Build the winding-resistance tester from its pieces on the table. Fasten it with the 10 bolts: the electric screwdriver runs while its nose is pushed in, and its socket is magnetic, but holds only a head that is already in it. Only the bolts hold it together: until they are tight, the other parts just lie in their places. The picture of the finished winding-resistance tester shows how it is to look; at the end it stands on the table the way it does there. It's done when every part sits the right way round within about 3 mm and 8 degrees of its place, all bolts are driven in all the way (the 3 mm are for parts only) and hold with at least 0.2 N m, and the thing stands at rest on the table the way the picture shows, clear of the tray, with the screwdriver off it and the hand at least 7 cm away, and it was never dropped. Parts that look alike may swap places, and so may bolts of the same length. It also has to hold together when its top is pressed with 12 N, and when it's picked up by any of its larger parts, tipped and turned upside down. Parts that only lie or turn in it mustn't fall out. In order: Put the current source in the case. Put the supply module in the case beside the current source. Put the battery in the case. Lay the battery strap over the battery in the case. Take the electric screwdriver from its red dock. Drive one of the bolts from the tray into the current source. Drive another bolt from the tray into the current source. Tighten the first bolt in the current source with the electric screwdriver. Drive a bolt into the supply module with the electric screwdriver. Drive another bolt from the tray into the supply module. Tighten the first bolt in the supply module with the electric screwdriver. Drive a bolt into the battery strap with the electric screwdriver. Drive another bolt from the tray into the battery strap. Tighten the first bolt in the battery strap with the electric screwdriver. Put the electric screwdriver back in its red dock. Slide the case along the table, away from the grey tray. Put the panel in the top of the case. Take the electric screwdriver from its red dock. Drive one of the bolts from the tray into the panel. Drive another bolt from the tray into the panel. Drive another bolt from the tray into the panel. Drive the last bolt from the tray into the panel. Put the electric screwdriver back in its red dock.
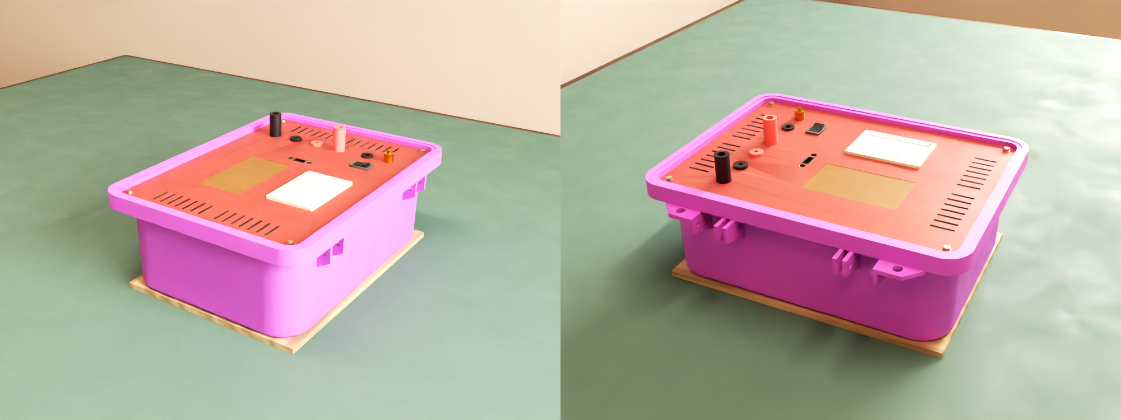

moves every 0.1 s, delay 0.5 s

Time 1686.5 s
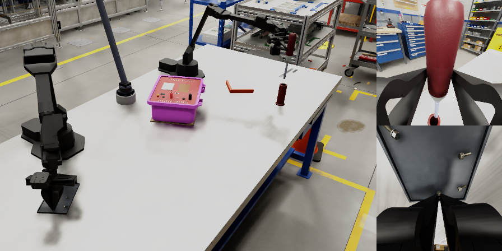C531 R405712457499594465600503506002 L628643656525531408404498473035

R551489554514504487500 L434470460496514495500
R549488557515503488500 L434471461496514496500
R547488558516503489500 L434472462495514497500
R544488559517502489500 L434473464495514497500
R541489559517502490500 L434475465495514497500
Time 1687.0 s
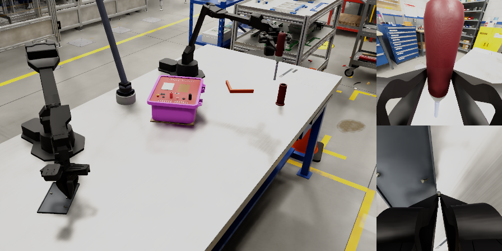C531 R418708468508596475600492501002 L609638641510530405401499489035

R539490560518502491500 L436479465496514498500
R539492561519502491500 L438482464496514499500
R539491562519501492500 L438482464496514499500
R539490563519501492500 L438483464496513499500
R536491565520501494500 L436483465496514499500
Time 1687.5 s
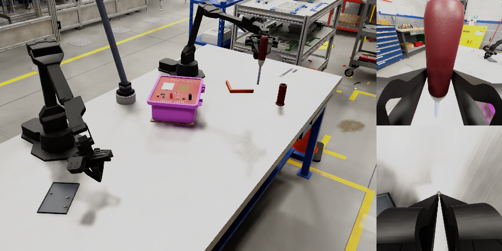C531 R437706489522597495597478493002 L586639625493530405400499507035

R533491567520501495500 L434481468496514499500
R529490569521501497500 L433480472495514498500
R526489569521501498500 L433479475494514498500
R526487569521500499500 L433480477494514498500
R527486568521500499500 L433479478494514499500
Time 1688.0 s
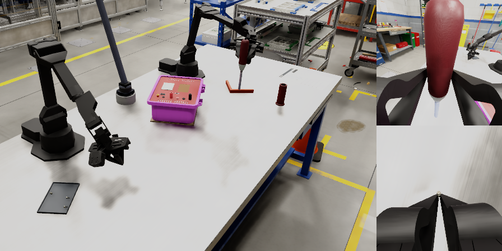C531 R453704512533593518594469484002 L563640612475531408403498526035

R527485568521500499500 L432479478494514499500
R527484568521500498500 L430478478495515500500
R523484570522500499500 L430478477495515500500
R519484572522499501500 L429479477495515500500
R515483573522499503500 L430481479494514500500
